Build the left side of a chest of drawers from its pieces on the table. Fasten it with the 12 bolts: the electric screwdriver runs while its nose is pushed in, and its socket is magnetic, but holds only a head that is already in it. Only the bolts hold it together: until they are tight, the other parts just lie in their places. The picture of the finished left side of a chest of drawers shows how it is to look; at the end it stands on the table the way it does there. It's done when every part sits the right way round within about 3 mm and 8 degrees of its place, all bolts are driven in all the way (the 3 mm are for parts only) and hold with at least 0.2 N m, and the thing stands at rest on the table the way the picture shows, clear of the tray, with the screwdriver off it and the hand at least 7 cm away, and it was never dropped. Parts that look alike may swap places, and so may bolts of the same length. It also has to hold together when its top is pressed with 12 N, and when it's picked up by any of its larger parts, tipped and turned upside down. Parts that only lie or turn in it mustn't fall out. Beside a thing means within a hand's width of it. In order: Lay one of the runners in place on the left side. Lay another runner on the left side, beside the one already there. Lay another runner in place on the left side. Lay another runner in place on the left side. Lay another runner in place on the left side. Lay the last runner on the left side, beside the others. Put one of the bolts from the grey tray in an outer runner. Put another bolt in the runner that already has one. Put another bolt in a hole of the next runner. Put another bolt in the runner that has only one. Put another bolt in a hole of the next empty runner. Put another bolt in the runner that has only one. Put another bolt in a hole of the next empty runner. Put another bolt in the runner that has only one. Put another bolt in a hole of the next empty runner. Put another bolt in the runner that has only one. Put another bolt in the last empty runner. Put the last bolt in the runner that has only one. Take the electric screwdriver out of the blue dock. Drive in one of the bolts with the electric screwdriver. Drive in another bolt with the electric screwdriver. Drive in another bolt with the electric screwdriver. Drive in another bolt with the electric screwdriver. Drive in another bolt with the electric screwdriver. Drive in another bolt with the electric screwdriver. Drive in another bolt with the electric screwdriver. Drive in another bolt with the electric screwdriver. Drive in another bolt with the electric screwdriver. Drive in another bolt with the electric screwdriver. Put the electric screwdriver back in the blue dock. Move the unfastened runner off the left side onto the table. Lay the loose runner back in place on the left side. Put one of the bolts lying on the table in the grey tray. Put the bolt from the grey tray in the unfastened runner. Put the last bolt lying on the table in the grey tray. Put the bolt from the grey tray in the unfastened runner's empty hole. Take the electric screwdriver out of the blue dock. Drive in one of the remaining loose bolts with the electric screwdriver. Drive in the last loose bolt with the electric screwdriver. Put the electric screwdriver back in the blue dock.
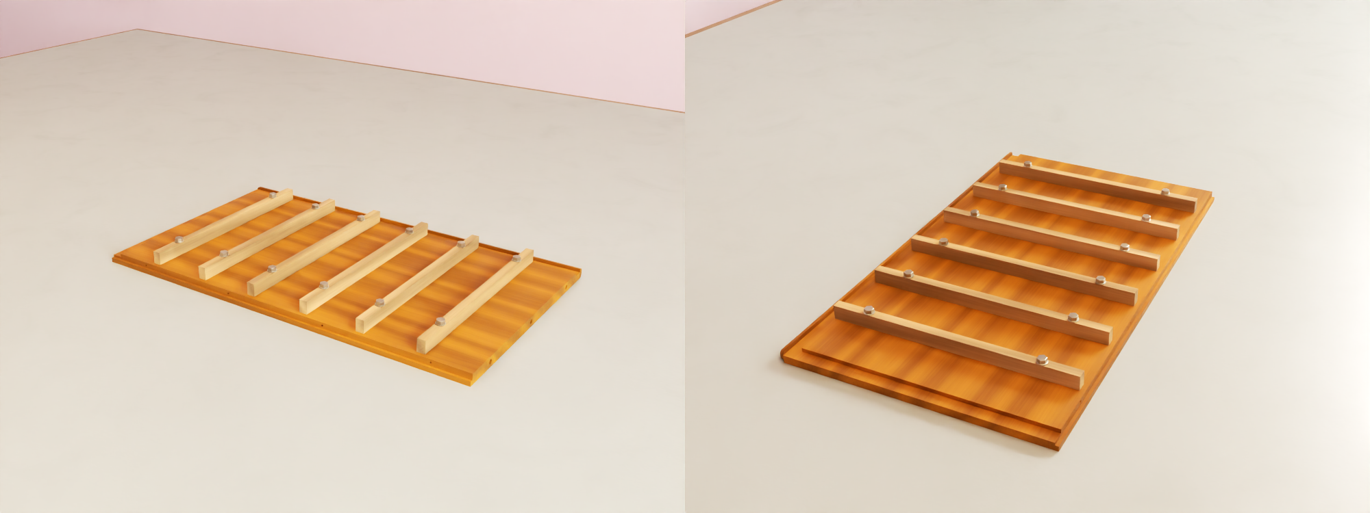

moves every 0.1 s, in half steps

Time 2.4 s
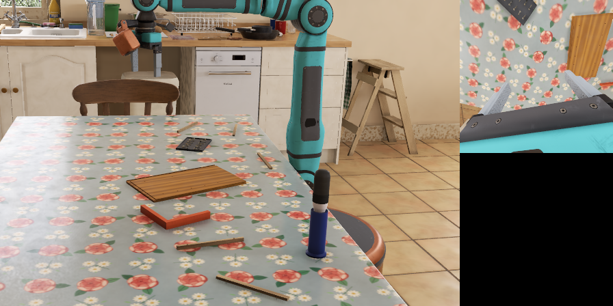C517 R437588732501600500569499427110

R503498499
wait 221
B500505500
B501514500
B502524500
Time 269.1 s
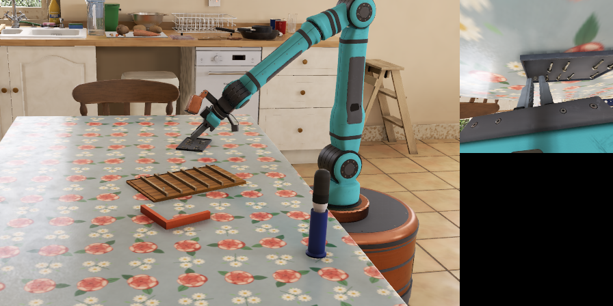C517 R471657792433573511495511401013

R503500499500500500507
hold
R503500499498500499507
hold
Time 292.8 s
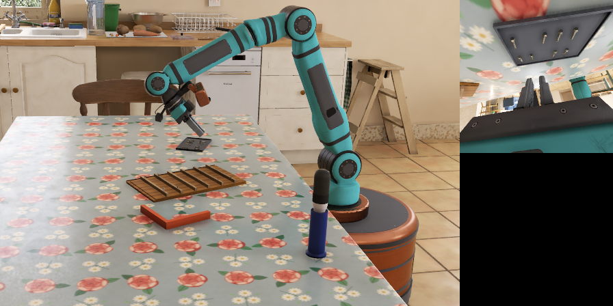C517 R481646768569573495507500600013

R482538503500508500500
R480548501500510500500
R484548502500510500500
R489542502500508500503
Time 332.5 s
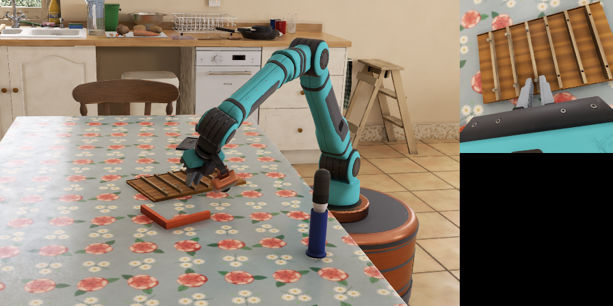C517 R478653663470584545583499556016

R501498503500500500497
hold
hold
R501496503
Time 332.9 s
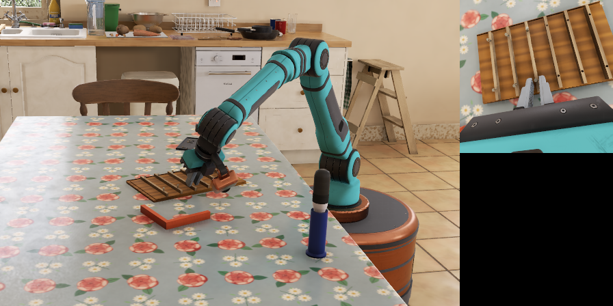C517 R478653663470584545583499556013

hold
hold
R499496502500500500503
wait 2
R501498503500500500497
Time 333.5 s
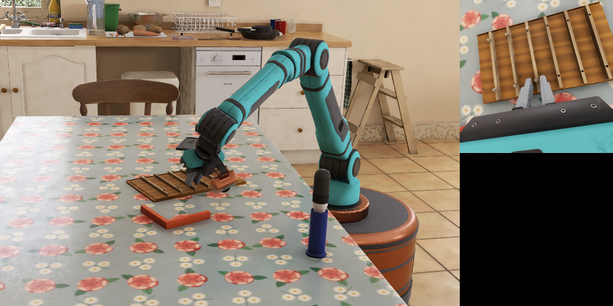C517 R478653663470584546583499556016

hold
R501498503500500500497
hold
hold
hold
hold
hold
R502496501
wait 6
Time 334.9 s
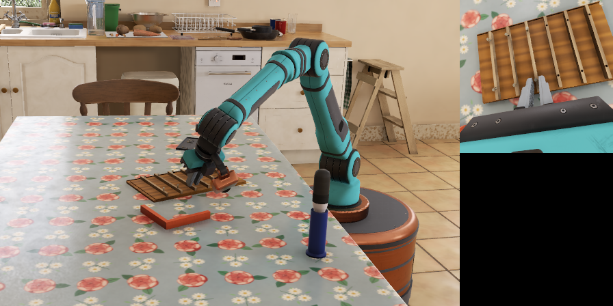C517 R478653663470584546583499556012

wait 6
R501482503
R500464504498500499500
R500450526493496496500
R499450554485492490500
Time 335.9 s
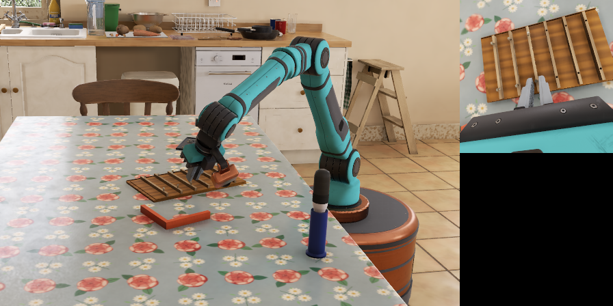C517 R478648664470585544582499557012

R499462590476486482500
R500476619470482476500
R500492633468478472500
R501502639466478471500
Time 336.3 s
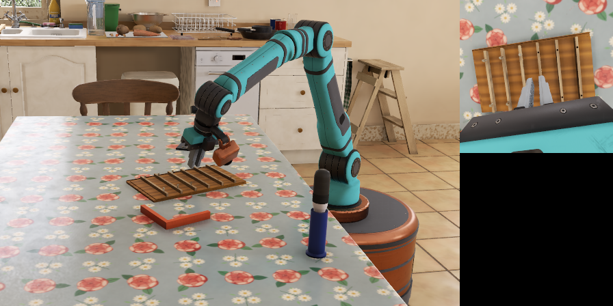C517 R479645682478593528576499565012

R504506638467478469500
R506506639467478469500
R506504639468478468500
R507504640471478467500
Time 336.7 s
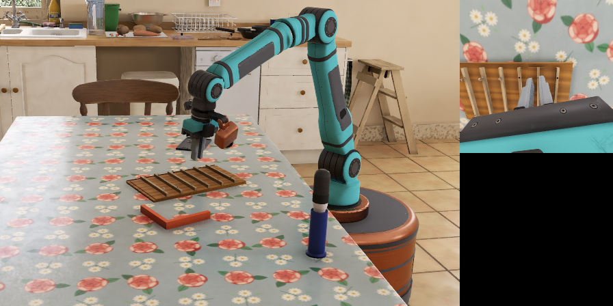C517 R480647703492599508567499574012

R506504639472478465500
R504504641473478464500
R504500641473478464500
R506496642476478463500
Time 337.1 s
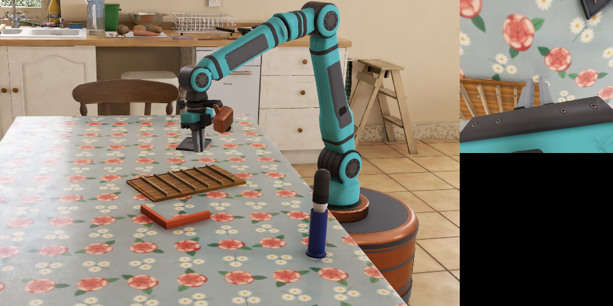C517 R481648722508600495559499581012

R507494640477478462500
R510496640480476461500
R511496642480476461500
R512498643480476461500
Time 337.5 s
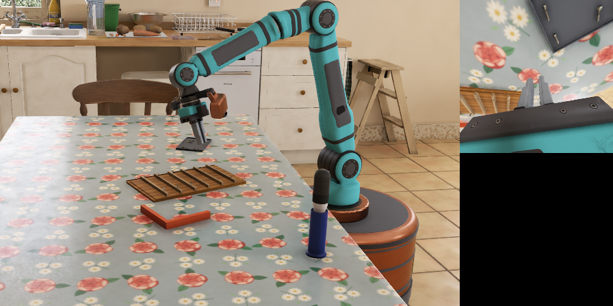C517 R482647747532593483547500588012

R510498647483478460500
R509498649484478459500
R505498644488478459500
R503494633489478462500
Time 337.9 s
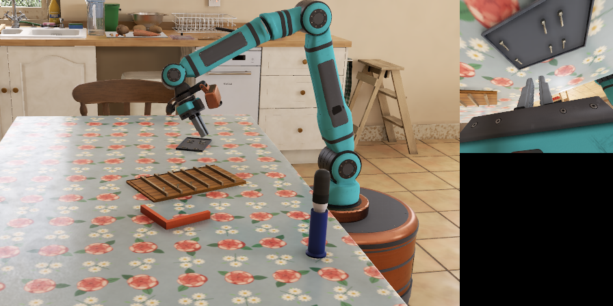C517 R484647770553582479536501593012

R502494611493482467500
R503494588496486473500
R505496558497490482500
R504496531
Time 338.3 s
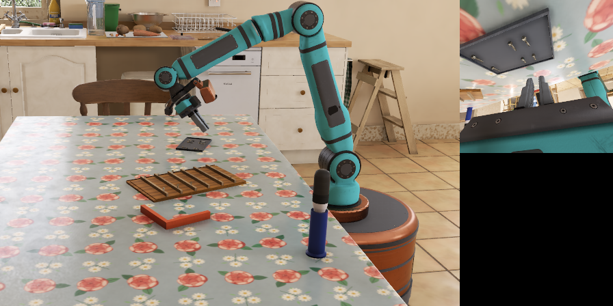C517 R484647783565573480529501596012

hold
hold
hold
hold
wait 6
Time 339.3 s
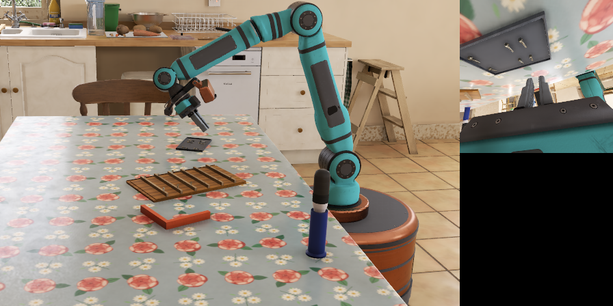C517 R484646784566573481528500596012

R502500501
R496510502
R491524503
R485540505500498500500
R483548504
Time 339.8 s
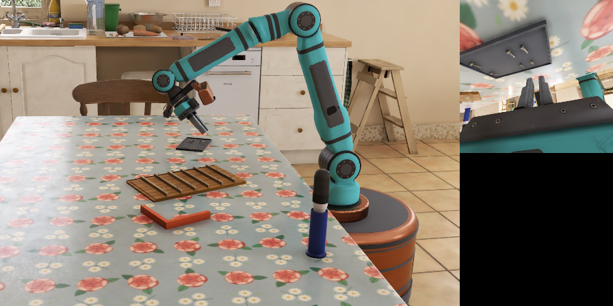C517 R483649784566573481528500596012

R488546504
R493538503
R499522502
hold
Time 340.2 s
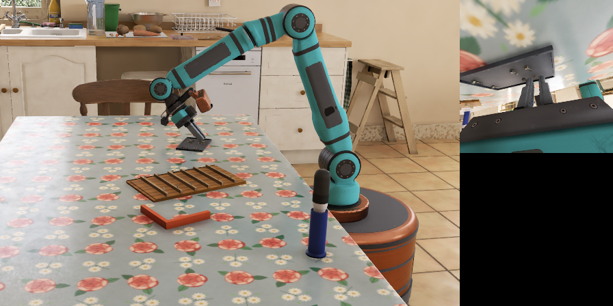C517 R481656785566572481527500596012

hold
hold
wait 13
R503500499500498500497
hold
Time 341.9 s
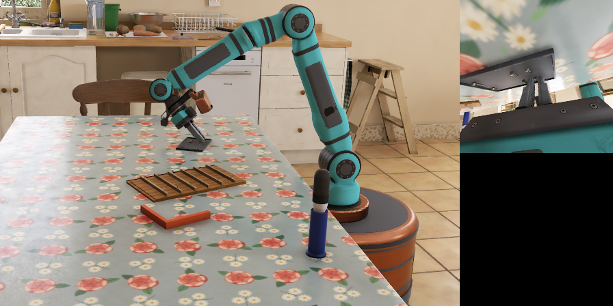C517 R481657785566572481527500596008

R503500499500500500497
hold
hold
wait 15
R503490499501500506500
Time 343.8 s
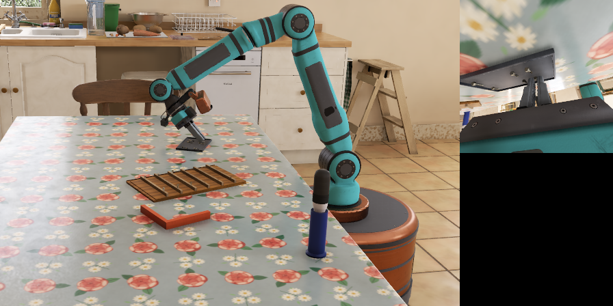C517 R481657785567572481527500596006

R501472498503500514500
R499456480507502526500
R498446448511510538500
R495454411516516546500
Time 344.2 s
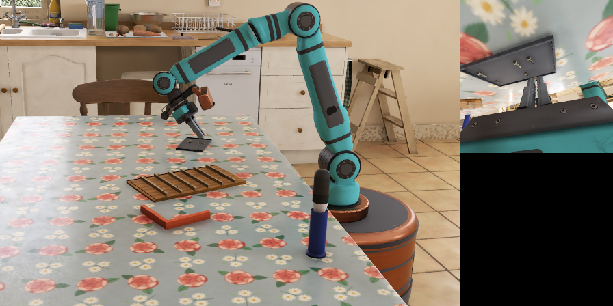C517 R480652783558579483528500596006

R494468380516524549500
R493482360518528550500
R493490353518530550500
R495492352519530548500
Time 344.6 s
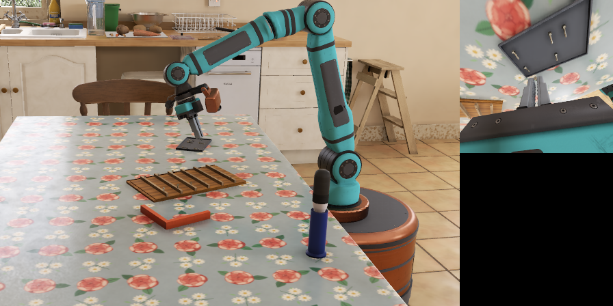C517 R479649763534593487541498591006

R500488352520530546500
R502488354523530546500
R502488354525530547500
R499486354526528545500
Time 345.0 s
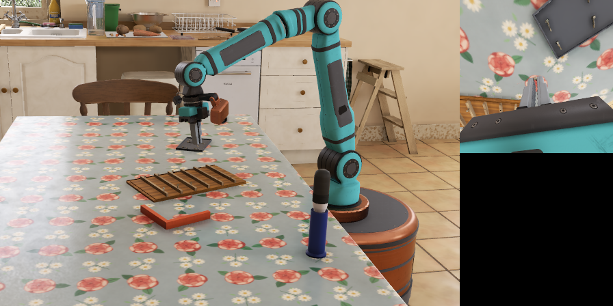C517 R478647741509600497556498583006

R496484355527528543500
R496484355531528541500
R498486356532530539500
R498486356534530539500
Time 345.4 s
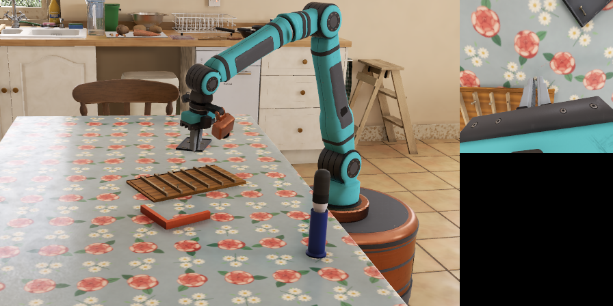C517 R477645721490599511567498575006

R499484357536530537500
R498488363535528534500
R495500378534526532500
R492518409529520526500
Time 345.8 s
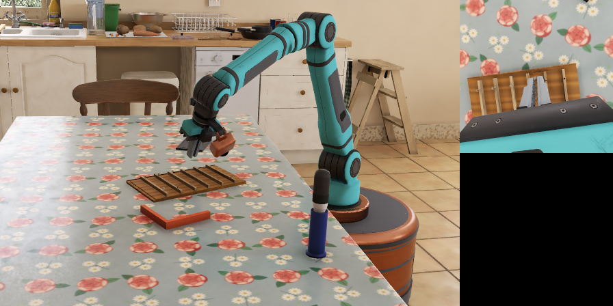C517 R476644696474590536579499561006

R488534452520514517500
R487536487
R491524503
hold
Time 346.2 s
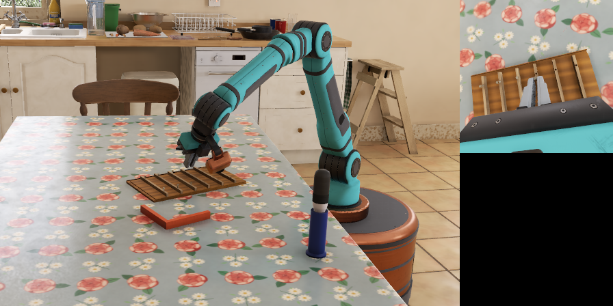C517 R474648690470584545583499556006

hold
hold
hold
R501498503
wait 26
R498500506
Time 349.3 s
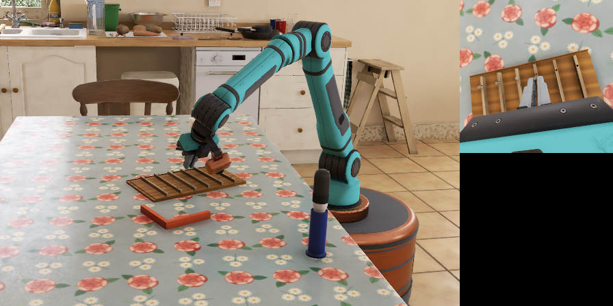C517 R474649690470584545583499556006

R495502511
R493504515
R490502515
R491504513
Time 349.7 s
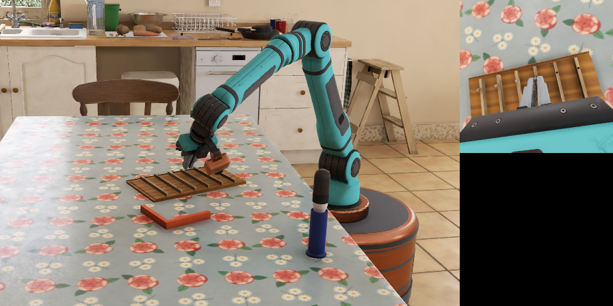C517 R473650692470584545583499556006

R492506512
R496506509
hold
hold
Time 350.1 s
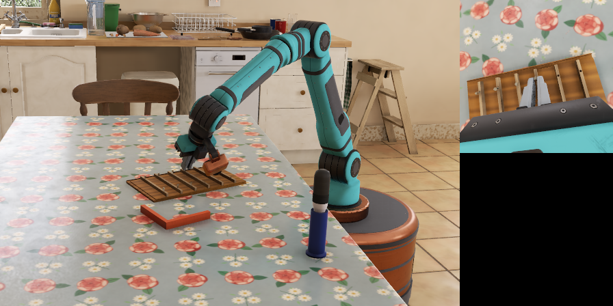C517 R472651693470584545583499556006

hold
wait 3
R499502502
R499506502
R501508503
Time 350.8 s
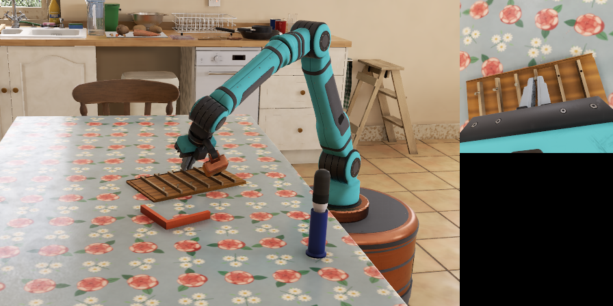C517 R472652693470584545583499556006

hold
hold
hold
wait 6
R499498502500500500506
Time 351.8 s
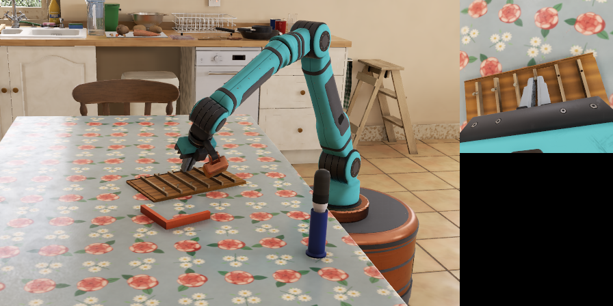C517 R472653693470584545583499556006

hold
hold
hold
hold
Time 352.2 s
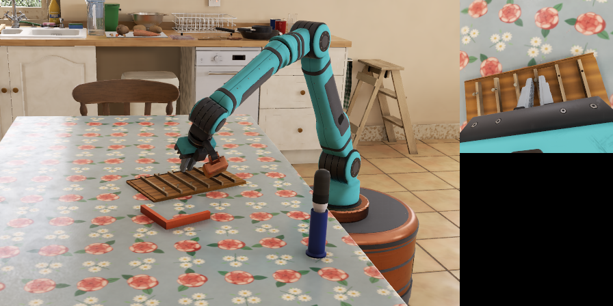C517 R472653693470584545583499556012

hold
hold
hold
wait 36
R502484501
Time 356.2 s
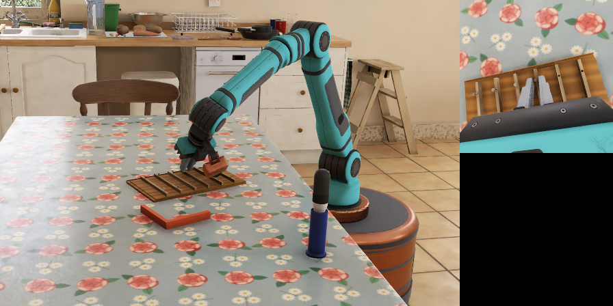C517 R472653693470584545583499556012

R502466504498498499500
R504454519492492495500
R502454544480480487500
R502466570466468478500
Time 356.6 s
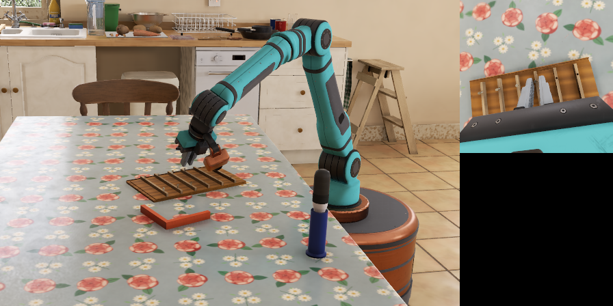C517 R472648695470586542581499559012

R502482589457460470500
R505494599456456465500
R507500600457454460500
R509502601459454457500
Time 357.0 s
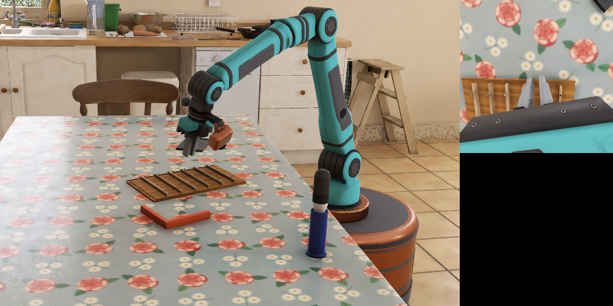C517 R473646710480597515566502576012

R509500601460454455500
R509500604464454453500
R513500606466454449500
R513500609470454447500
